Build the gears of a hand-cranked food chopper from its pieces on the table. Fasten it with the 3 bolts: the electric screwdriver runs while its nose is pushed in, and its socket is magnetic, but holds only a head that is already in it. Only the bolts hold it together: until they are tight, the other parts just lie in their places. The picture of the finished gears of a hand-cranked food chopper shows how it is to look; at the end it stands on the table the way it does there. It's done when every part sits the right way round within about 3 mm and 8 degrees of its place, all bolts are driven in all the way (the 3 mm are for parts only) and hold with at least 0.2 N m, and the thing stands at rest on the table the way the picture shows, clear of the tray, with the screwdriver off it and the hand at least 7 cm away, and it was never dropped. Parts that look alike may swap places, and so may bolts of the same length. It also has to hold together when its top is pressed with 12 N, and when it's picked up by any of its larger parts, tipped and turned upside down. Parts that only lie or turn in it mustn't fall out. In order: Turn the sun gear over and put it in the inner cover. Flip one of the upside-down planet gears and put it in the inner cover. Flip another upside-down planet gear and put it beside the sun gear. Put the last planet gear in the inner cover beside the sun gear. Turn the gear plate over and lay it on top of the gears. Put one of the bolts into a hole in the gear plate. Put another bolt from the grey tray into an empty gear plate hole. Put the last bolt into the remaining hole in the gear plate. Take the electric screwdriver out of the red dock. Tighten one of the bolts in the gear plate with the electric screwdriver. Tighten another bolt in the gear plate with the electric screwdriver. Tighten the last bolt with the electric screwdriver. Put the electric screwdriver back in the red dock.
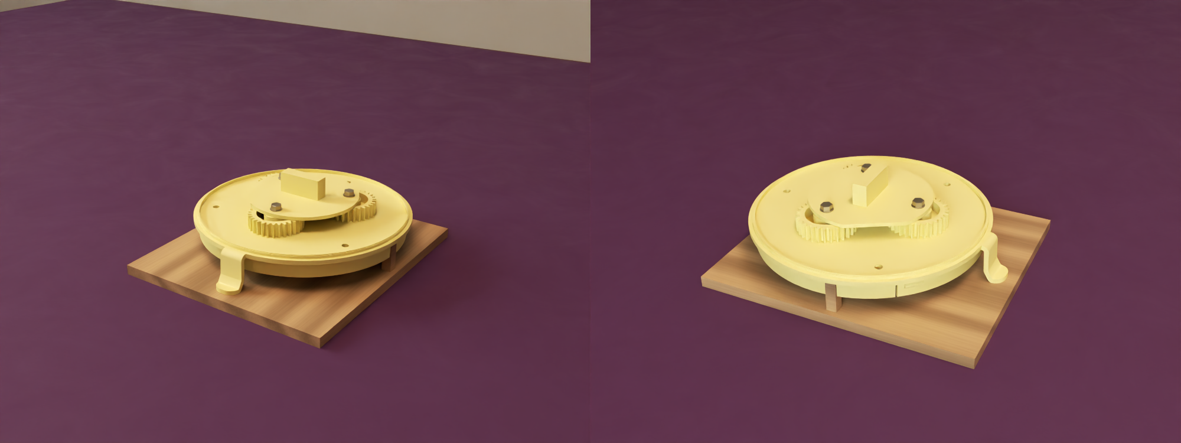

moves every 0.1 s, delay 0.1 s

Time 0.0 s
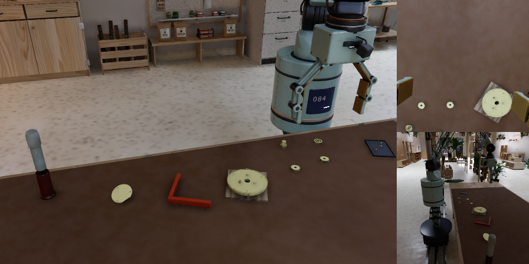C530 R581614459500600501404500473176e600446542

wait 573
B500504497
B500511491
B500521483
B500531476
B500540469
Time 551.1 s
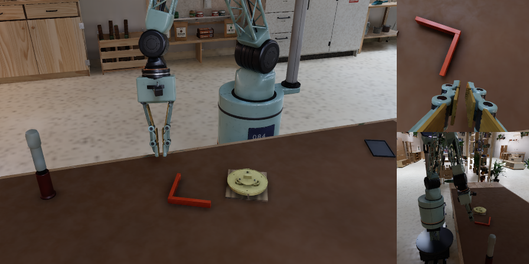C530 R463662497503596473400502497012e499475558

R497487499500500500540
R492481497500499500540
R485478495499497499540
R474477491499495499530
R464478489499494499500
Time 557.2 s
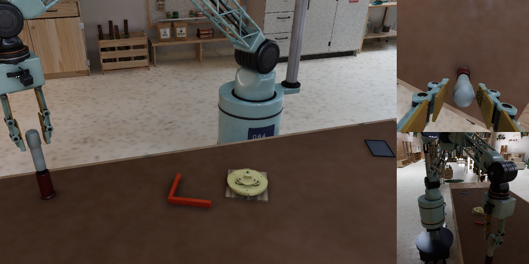C530 R376635468500600501419500441056e462508537

R500500500
hold
hold
hold
hold
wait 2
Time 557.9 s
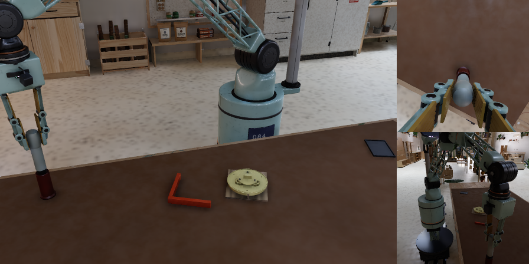C530 R376635468500600501419500441036e462508537

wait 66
R500499500
R500496500
R500491499
R501483499
R501474500
R500467501
R499464500
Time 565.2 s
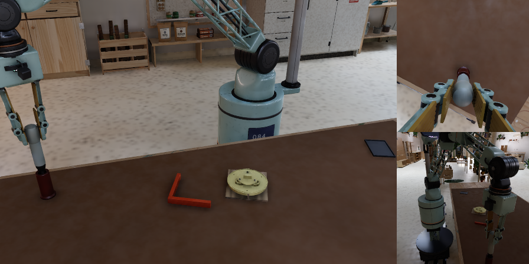C530 R376627468500600501419500441036e464505539

R501467500
R506471500
R513476501500499500500
R524484500501498500500
R535492501501497499500
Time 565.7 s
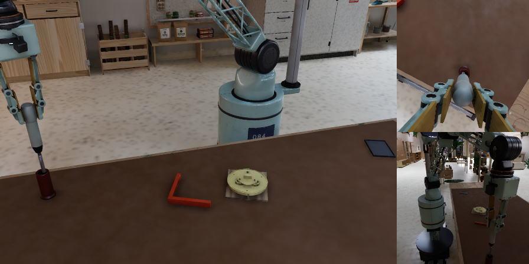C530 R378613468500600501419500441036e468501541

R542497500501496498500
R546499501502496498500
R548502500502496497500
R549502500502495497500
R549502500501495497500
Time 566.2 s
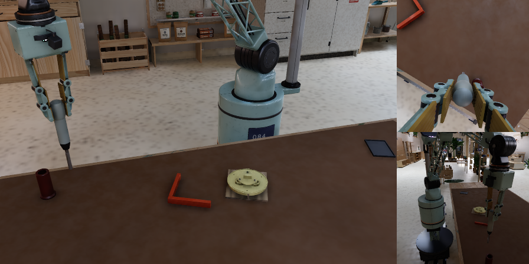C530 R403612468500600503424502435036e485488544

R549502500501495498500
R549502501501495498500
R549502501501495498500
R549501502501495498500
R549500502501494498500
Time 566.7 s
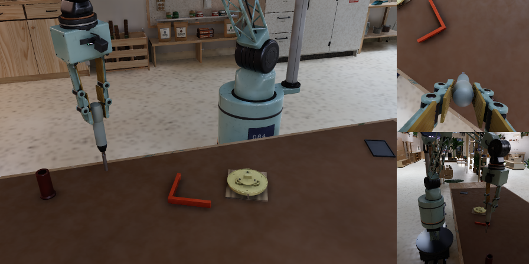C530 R429614468501600504431503428036e500479548

R550500502501494498500
R551501501501494498500
R551502501501494498500
R550503500500494498500
R550503500500493498500
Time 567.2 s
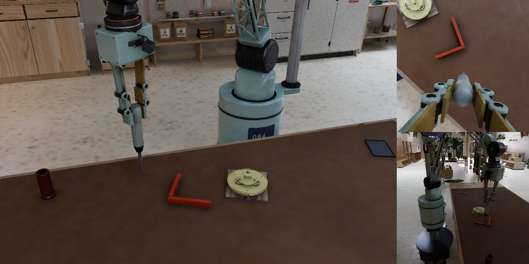C530 R456616469500600505439504421036e515473551

R550502501500493498500
R549502502500493498500
R549502503500493498500
R549502502500492499500
R550501502500492499500
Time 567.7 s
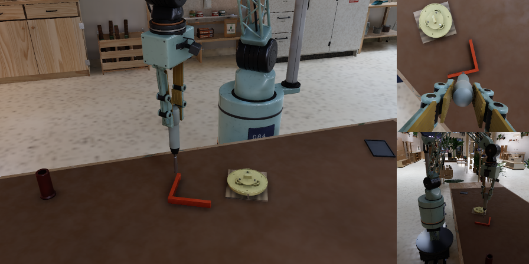C530 R483618470500600504450504413036e528468556

R550501503499492498500
R550502504499492498500
R549502505499491498500
R549503504499491498500
R548503504499492498500
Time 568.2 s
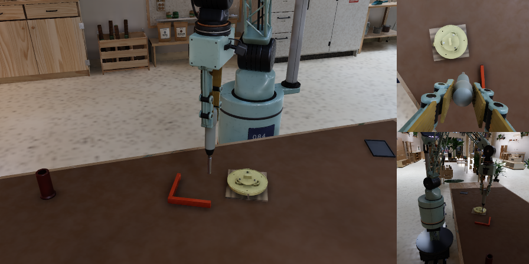C530 R509620472498600503465502406036e540464561

R544504504499492498500
R534505503499493498500
R523506503499496498500
R512506501500498498500
R505505501500499498500
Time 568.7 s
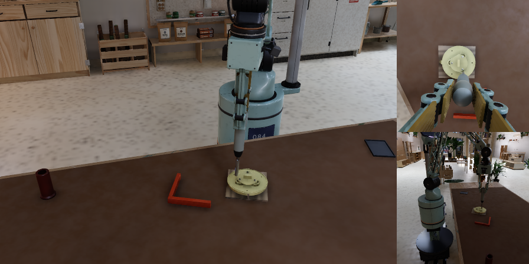C530 R528623474498600500475500403036e546463564

hold
R499500500
hold
hold
hold
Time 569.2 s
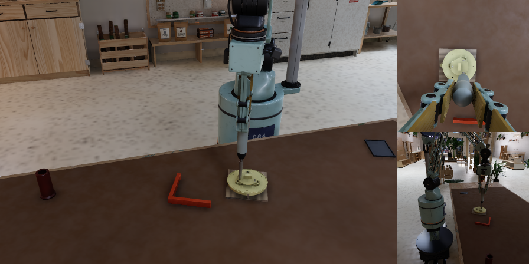C530 R528624474499600500476500403036e546463563

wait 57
R500501500
R500502500
R500502500
R500501500
hold
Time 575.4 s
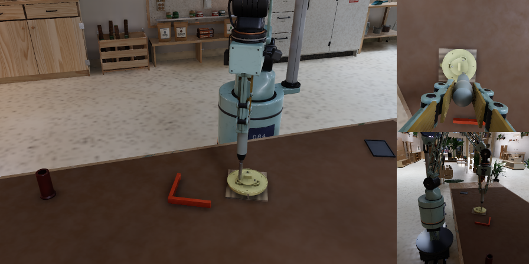C530 R528625474499600500476500403036e545463562

R500500500
R500500500
hold
R501500501
hold
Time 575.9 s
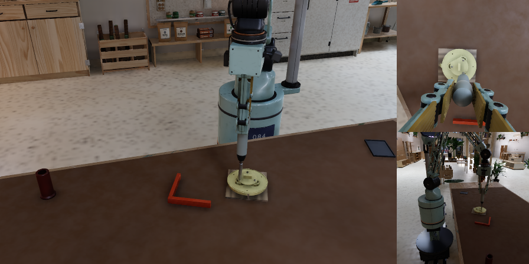C530 R528626474499600500476500403036e545463562

hold
R500500501
R500500502
hold
R501501501
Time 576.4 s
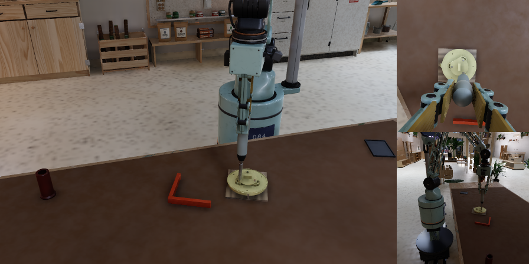C530 R528626475499600499476499403036e546463563

R501502500
R500503500
R500504501
R500504501
hold
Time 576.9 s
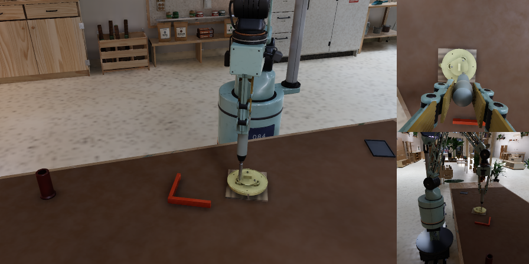C530 R528627475499600499476499403036e546463562

R500504500
hold
R500504500
hold
R500505500
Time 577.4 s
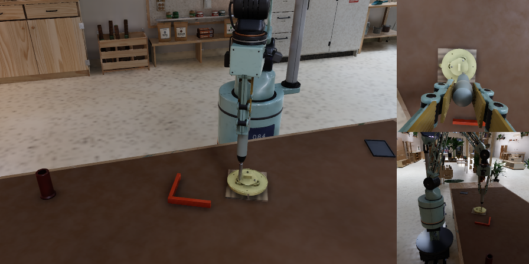C530 R528627475499600499476499403036e546463562

hold
R500505501
R500506501
hold
hold
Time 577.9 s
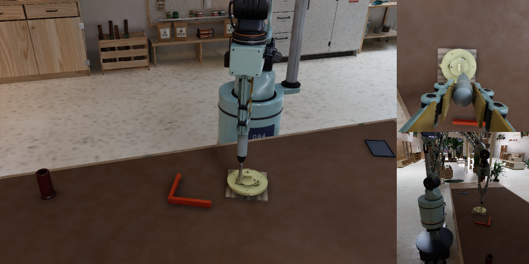C530 R528627475499600499476499403036e546463562

R501507500
hold
R500499500500500500500
hold
hold
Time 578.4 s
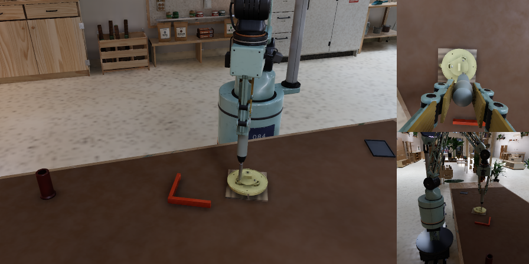C530 R529626475499600499476499403036e546463563

hold
hold
hold
R500502499
hold
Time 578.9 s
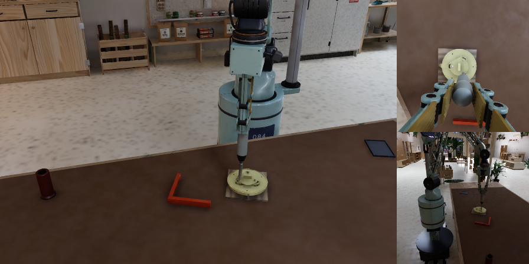C530 R528627475499600499476499403036e546463563

hold
hold
hold
hold
hold
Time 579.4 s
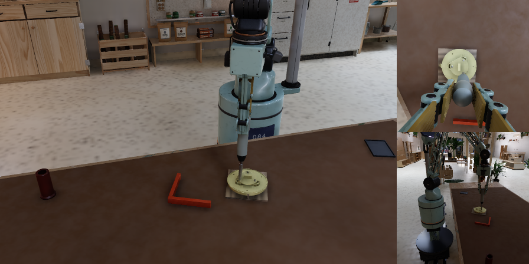C530 R529627475499600499476499403036e546463562

hold
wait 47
R500503500
hold
hold
hold
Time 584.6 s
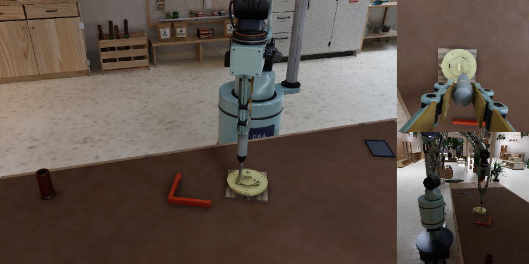C530 R529627475499600499476499403036e546463562

hold
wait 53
R500500499
R500496499
R499493499
R499491500
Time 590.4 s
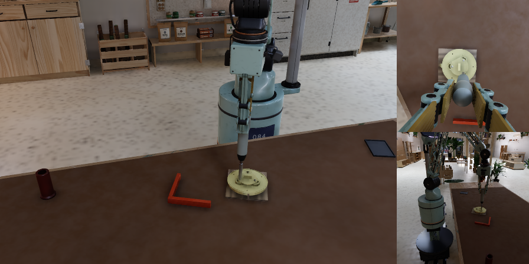C530 R529626474499600500476499403036e546463563

R500489500
R501491500
R500494499
R500496500
R500497500
